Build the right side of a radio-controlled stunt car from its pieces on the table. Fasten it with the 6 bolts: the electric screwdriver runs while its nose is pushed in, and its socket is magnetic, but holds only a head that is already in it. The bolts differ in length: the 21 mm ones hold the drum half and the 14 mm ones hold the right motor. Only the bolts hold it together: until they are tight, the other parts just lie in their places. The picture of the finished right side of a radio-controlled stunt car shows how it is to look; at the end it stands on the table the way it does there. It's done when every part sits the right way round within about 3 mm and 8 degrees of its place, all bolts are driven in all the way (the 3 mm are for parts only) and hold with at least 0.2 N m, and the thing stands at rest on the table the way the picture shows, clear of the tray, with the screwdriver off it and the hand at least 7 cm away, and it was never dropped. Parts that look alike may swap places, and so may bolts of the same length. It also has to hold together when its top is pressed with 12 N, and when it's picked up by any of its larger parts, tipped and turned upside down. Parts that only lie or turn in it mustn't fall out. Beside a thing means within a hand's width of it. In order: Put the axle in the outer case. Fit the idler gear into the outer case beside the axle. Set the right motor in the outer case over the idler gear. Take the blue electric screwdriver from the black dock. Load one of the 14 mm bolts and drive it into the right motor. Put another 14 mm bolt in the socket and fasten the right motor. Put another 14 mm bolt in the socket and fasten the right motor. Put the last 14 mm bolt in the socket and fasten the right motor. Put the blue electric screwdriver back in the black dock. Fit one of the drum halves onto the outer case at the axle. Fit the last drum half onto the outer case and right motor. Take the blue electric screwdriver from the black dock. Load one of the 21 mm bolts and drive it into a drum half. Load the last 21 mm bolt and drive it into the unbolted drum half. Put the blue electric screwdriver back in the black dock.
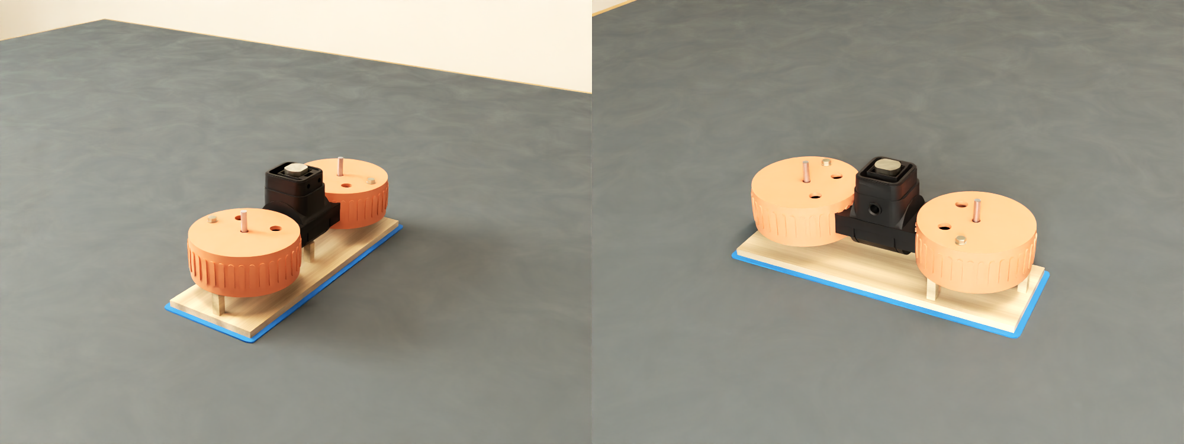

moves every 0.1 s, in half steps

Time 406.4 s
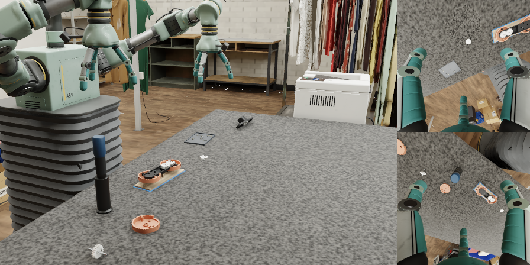C517 R436541517500600500540500592142t500418647i571541647m429541647e376510492 L510554618500600500460500408142t500582647i571459647m429459647e475508678

R498498502 L498498502
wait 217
Rt500503500i497499500m503499500
R500504496500494500500t500512500i490494500m510494500
R499512488500484500500i490494500m510494500
R501532472500466500500t500510499i491495499m509495499
R501550456500450500500t500507499i491495499m509495499
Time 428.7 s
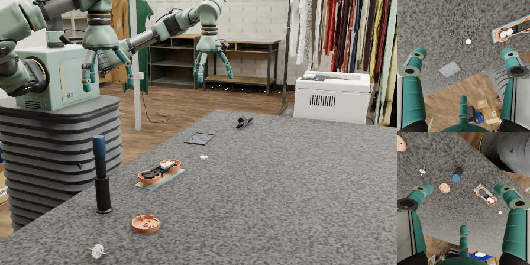C517 R436543515500600500533500594123t500430647i560535647m440535647e375511491 L510554618500600500460500408142t500582647i571459647m429459647e475508678

R503568439500430500500t500506500i490495500m510495500
R504582427500416500500t500505500i490494500m510494500
R505590419500406498500t500506500i489494500m511494500
R504594415500400498500t500507500i490494500m510494500
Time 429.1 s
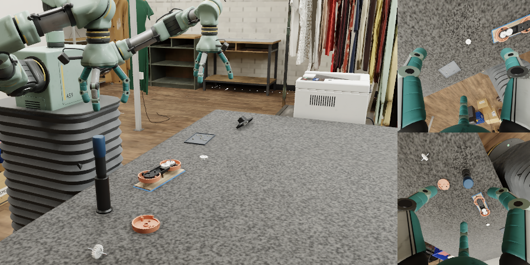C517 R437554505499600500494500600100t500438646i548528647m452528647e372517488 L510554618500600500460500408142t500582647i571459647m429459647e475508678

R504596415500398498500t500508500i490494500m510494500
R504596413500398498500t500509500i490494495m510494495
R504598413500398498500t500509500i490494492m510494492
R504598411500400498500t500509500i489494487m511494487
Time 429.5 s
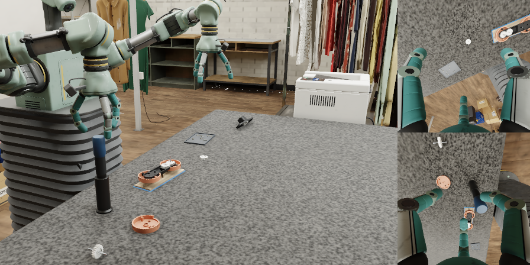C517 R438568493500600501449499586077t500447646i537521644m463522644e369524485 L510554618500600500460500408142t500582647i571459647m429459647e475508678

R504598413498398498500t500511497i489494490m511494490
R504598413498398498500t500512493i490494494m510494494
R504598413498398498500t500512489i491494498m509494498
R504596411498398500500t500512489i495497499m505497499
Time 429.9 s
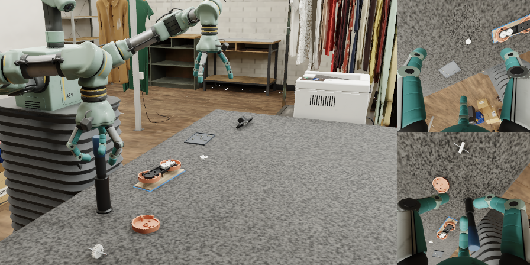C517 R439585477500600501409499542044t500463640i523513633m477513633e369530483 L510554618500600500460500408142t500582647i571459647m429459647e475508678

R506594411498398500500t500510493i495497500m505497500
R506590411500398498500t500508497
R506592413500400498500t500506499
R504592415500402498500t500505500
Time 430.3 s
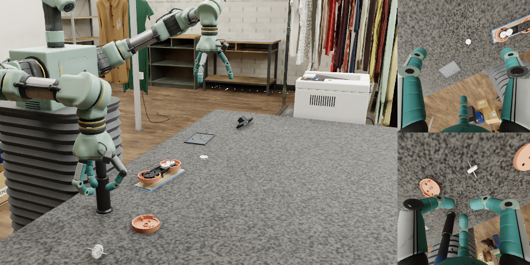C517 R440598465499600501400499496031t500473633i519511633m481511633e373536483 L510554618500600500460500408142t500582647i571459647m429459647e475508678

R504594427498414498500t500504500
R503590441498428498500t500503499i498499499m502499499
R501582460498450498500t500505498i495497497m505497497
R501570476498468498500t500507497i491495495m509495495
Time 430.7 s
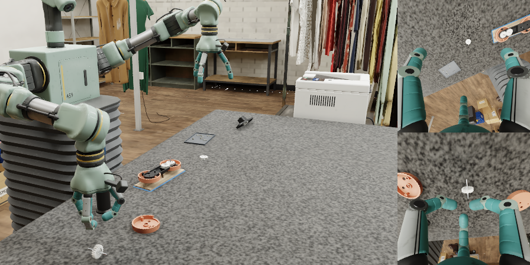C517 R441615453499600501413500450024t500479632i517510632m483510632e379544484 L510554618500600500460500408142t500582647i571459647m429459647e475508678

R499552490t500501501i501501501m499501501
R498534500
R498518504t500497502
hold
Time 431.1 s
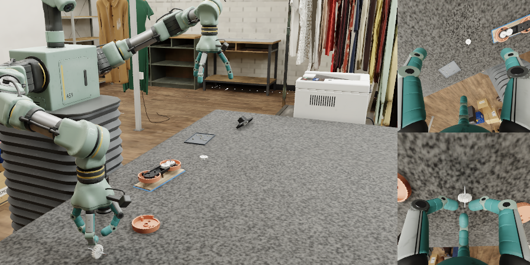C517 R441622451500600500417500444023t500480633i517510633m483510632e381548484 L510554618500600500460500408142t500582647i571459647m429459647e475508679

hold
hold
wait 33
R498494502
R498490502500504500500
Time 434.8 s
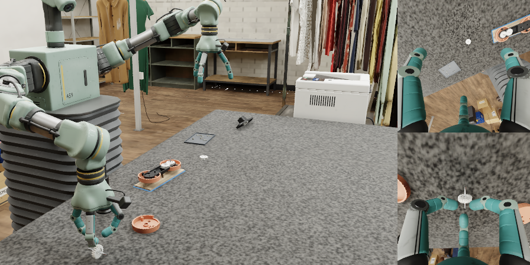C517 R441623451500600500417500445025t500480633i517510633m483510633e381548484 L510554618500600500460500408142t500582647i571459647m429459647e475508678

R498484502500512500500
R498480502500528498500
R496480504498546496500
R496484504497566492500
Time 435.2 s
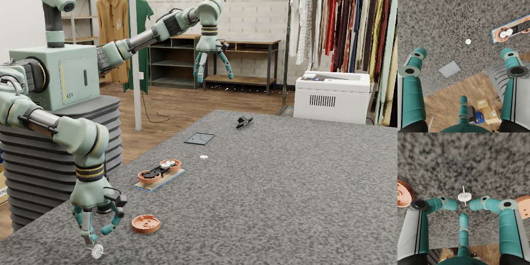C517 R441620451501600500409501458025t500480633i517510633m483510633e380547484 L510554618500600500460500408142t500582647i571459647m429459647e475508678

R494490505497582492500
R494496503499592490500
R494500503501598490500
R496500502503600488500
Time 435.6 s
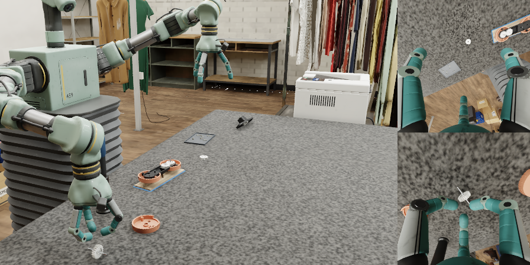C517 R441620451505600498400505504025t500480633i517510633m483510633e375548483 L510554618500600500460500408142t500582647i571459647m429459647e475508678

R496500504503600488500
R496500504505600487500
R494500505505600487500
R494500505506600485500
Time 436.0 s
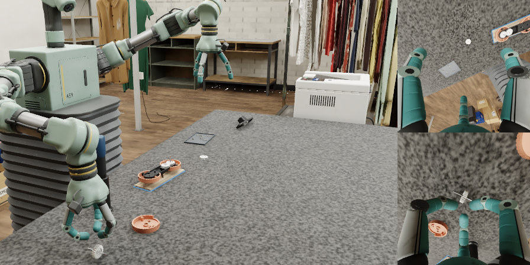C517 R441621451510599496417511554025t500480633i517510633m483510633e371549482 L510554618500600500460500408142t500582647i571459647m429459647e475508678

R494500505506600485500
R494500505508600485500
R496500504510600485500
R494500503512600483500
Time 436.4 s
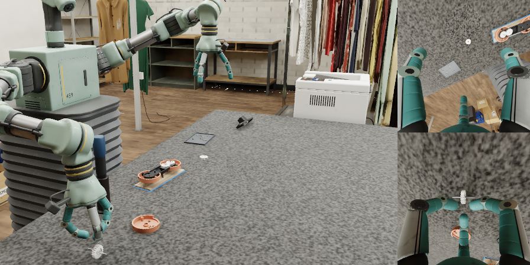C517 R440621451515599493457513589025t500480633i517510633m483510633e366551481 L510554618500600500460500408142t500582647i571459647m429459647e475508678

R494500503512600483500
R494500503514600482500
R494500503514600482500
R496500502516598482500e486508498
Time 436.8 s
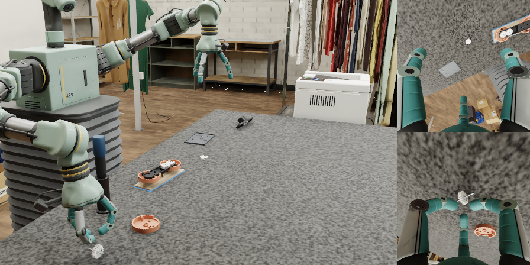C517 R440622451520598491509508599025t500480633i517510633m483510633e362553480 L510554618500600500460500408142t500582647i571459647m429459647e475508678

R496500502518598480500
R496500502518598480500
R496498504520594480500
R496498502518588482500
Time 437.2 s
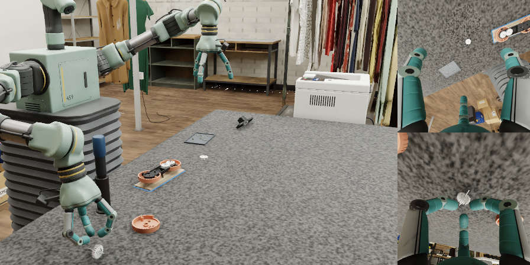C517 R440622451525596489551497586025t500480633i517510633m483510633e358554480 L510554618500600500460500408142t500582647i571459647m429459647e475509678

R496500502516576484500
R496500502513558486500
R496498504509540491500
hold
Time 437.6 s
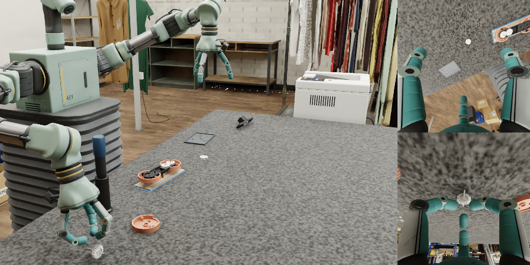C517 R439623451528595487578486561025t500480633i517510633m483510633e356556480 L510554618500600500460500408142t500582647i571459647m429459647e475509678

R498496502
hold
hold
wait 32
R500496502
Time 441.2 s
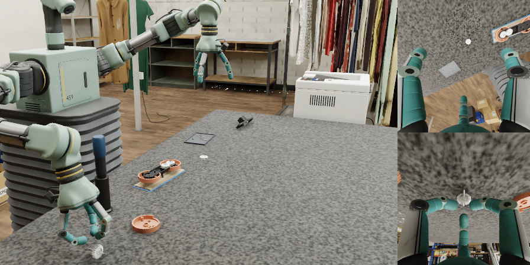C517 R439623451528595487580485559025t500480633i517510633m483510633e356556480 L510554618500600500460500408142t500582647i571459647m429459647e475509678

R502496502502500502500
R506498499503500506500
R514500496505500511500
R519502494508500517500
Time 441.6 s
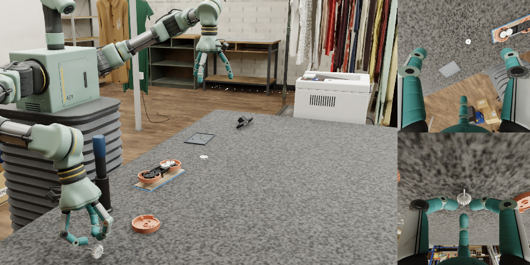C517 R440623451525596488580487558025t500480633i517510633m483510633e358556480 L510554618500600500460500408142t500582647i571459647m429459647e475509678

R527502491511500523500
R533504488513500527500
R535506486513500529500
R535508486513500527500
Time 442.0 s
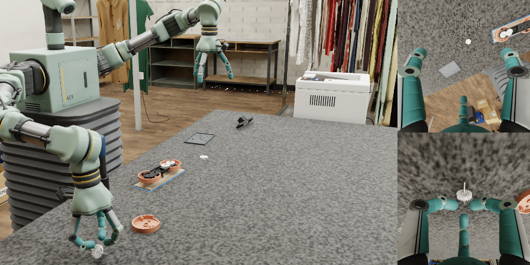C517 R444624449513599494581493558025t500480633i517510633m483510633e373555482 L510554618500600500460500408142t500582647i571459647m429459647e475509678

R529512491511500523500
R521516494508500519500
R514522498
R508526501
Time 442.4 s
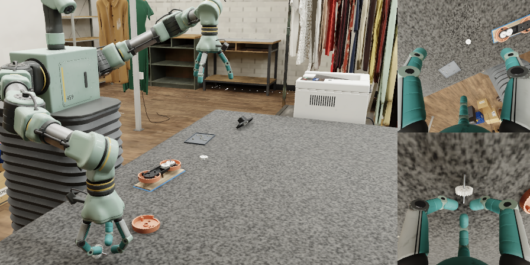C517 R448627447502600500582499558025t500480633i517510633m483510633e391557489 L510554618500600500460500408142t500582647i571459647m429459647e475509678

R502524504
R498520504
R498512504
R496506504
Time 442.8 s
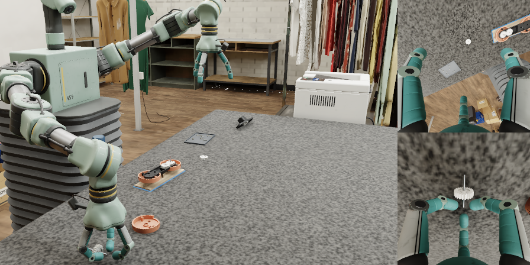C517 R449631447501600500582499558025t500480633i517510633m483510633e394559491 L510554618500600500460500408142t500582647i571459647m429459647e475509678

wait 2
R496498504
hold
Rt500506500i496497500m504497500
hold
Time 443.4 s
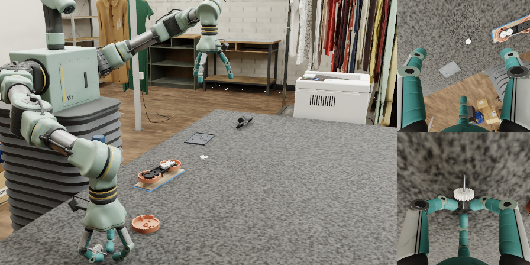C517 R449632447501600500582499558023t500481633i517510633m483510633e394560491 L510554618500600500460500408142t500582647i571459647m429459647e475509678

Ri495497500m505497500
Rt500504500i495497500m505497500
Rt500504500i495497500m505497500
Rt500504500i495497500m505497500
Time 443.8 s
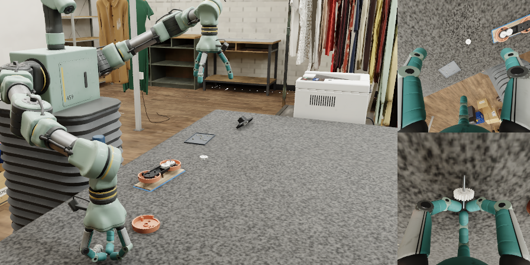C517 R449632447501600500582499558010t500487633i511506633m489506633e394560491 L510554618500600500460500408142t500582647i571459647m429459647e475509678

Rt500505500i495497500m505497500
Rt500505500i495497500m505497500
Rt500500499i499499499m503498499
Rt500501498i496498496m503499497
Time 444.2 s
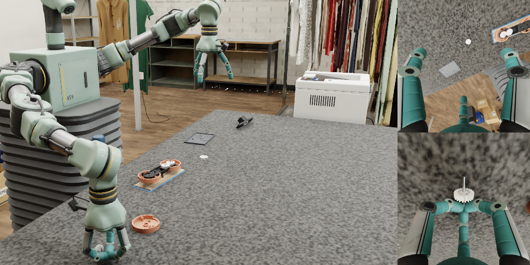C517 R449632447501600500582499558001t500491634i508505634m493504634e394560491 L510554618500600500460500408142t500582647i571459647m429459647e475509678

Rt500503496i494496494m505497495
hold
Rt500503498i495497497m504498497
hold
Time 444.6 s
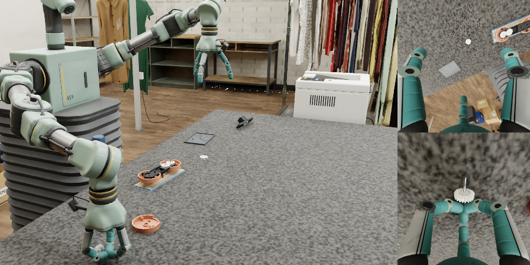C517 R449632447501600500582499558000t500491632i507504632m494503632e394560491 L510554618500600500460500408142t500582647i571459647m429459647e475509678

hold
hold
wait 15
Rt500503499
hold
